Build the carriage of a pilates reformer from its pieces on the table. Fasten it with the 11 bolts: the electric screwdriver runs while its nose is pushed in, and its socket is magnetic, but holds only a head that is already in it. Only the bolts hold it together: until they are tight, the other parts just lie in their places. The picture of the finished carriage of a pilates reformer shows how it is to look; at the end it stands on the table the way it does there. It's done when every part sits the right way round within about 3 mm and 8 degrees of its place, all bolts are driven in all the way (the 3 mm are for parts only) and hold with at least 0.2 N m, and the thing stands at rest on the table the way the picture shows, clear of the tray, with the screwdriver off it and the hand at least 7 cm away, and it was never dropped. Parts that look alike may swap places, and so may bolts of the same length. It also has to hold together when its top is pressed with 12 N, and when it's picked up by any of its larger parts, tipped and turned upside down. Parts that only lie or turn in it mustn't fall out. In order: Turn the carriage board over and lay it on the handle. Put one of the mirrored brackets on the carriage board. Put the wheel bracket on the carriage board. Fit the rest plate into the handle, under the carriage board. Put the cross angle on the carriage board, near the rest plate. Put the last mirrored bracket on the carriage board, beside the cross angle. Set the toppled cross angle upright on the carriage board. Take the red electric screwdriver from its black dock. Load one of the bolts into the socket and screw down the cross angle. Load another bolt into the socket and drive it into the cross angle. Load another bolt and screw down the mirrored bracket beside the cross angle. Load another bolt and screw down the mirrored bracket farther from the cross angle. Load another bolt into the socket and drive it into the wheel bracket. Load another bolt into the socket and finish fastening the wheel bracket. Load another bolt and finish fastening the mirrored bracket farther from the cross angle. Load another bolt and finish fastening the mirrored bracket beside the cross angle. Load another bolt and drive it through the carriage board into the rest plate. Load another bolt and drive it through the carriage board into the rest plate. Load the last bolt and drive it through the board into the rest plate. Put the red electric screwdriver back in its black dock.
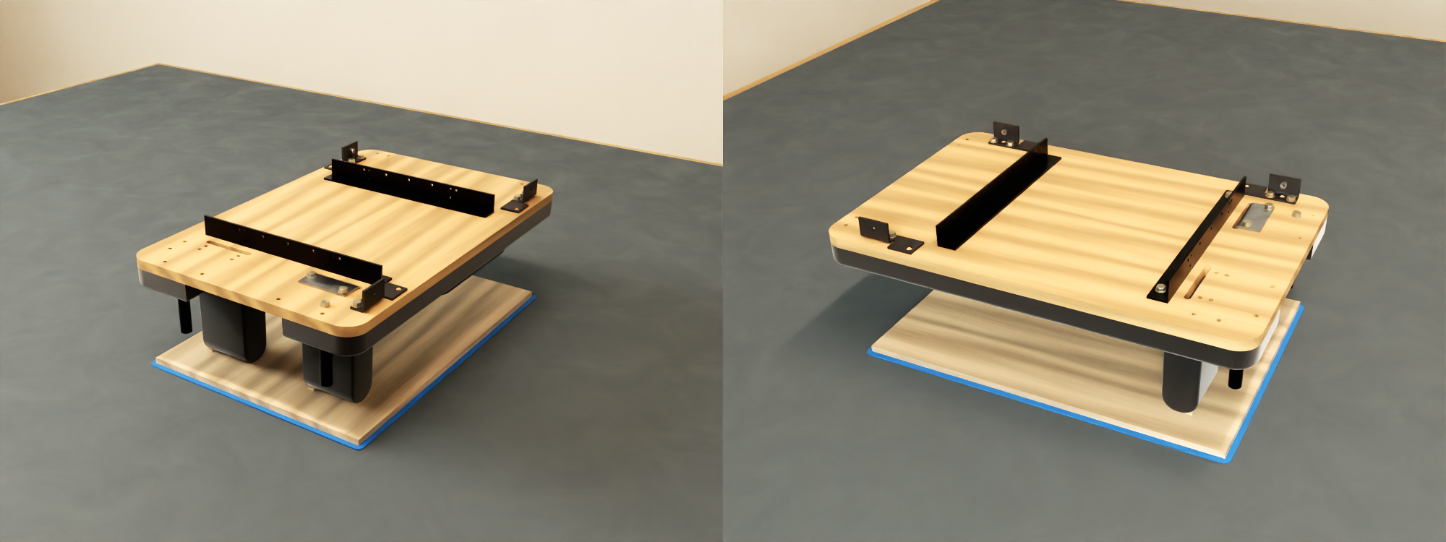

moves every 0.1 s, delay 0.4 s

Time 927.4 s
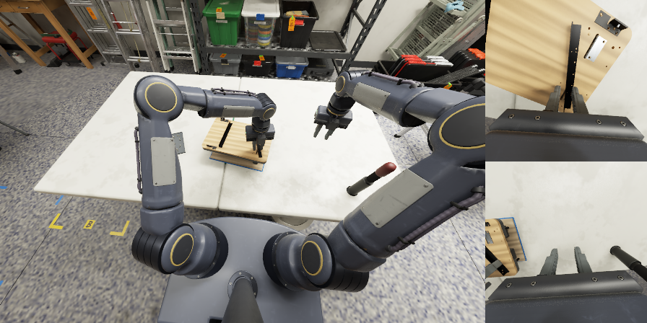C558 R582624359501600501596499472032e585537285 L520645360500600500599500510022e455556327

hold
hold
hold
hold
hold
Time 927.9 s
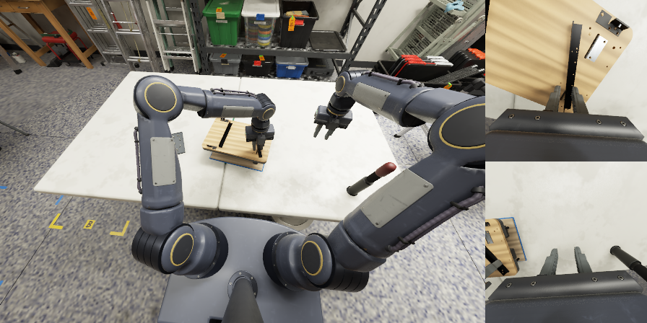C558 R582624359501600501596499472032e585537285 L520645360501600500599499511022e455556327

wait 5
R496499500500500501503 L500498500
R485497501501499505500 L499491500
R471495501502497509495 L499484500500501498500
R458493501503496513500 L498479500500501494500e484496496
R449493502503496516490 L497479500500502489500
R445492504503496517500 L496482499500503484500
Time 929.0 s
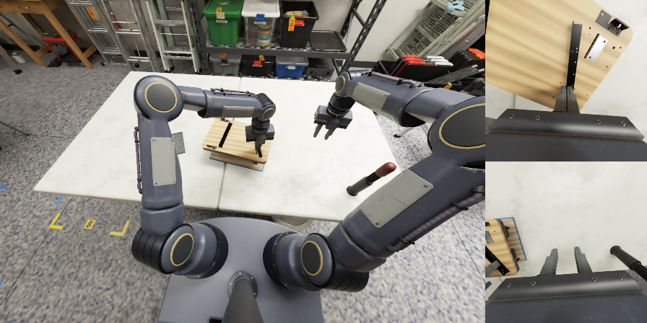C558 R582624359501600501596499472032e585537285 L520645360500600500599500511001e455556327

R445491505503496518496 L496484497500504479500
R445490504503495518500 L496486496500505477500
R444489504503495518497 L495485495500505475500
R446489504503496518500 L495484495500505475500
R450490504503496517500 L495484496500505476500
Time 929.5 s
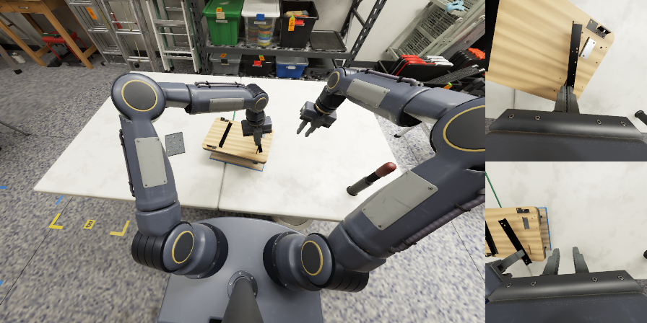C558 R558624360477597505595524479025e584540284 L517639359515599500599485508001e443557323

R458492504503496514500 L495485496500505476500
R466494504502497512500 L494485496500505476500
R481496502 L495486497500504480500
L497488498500503485500
R500499499 L499493498500502491500
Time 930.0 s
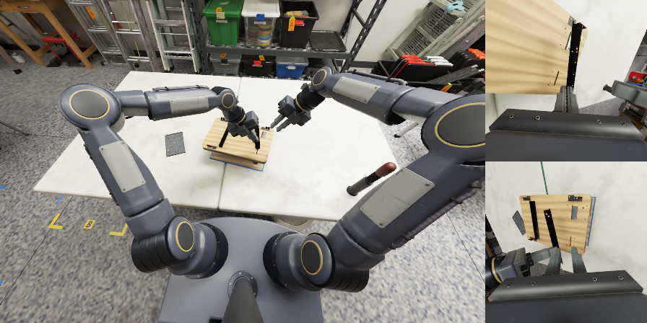C558 R533619362450586506585551487020e584543289 L516632357552586497586448500001e419561318

hold
L501499499
hold
hold
hold
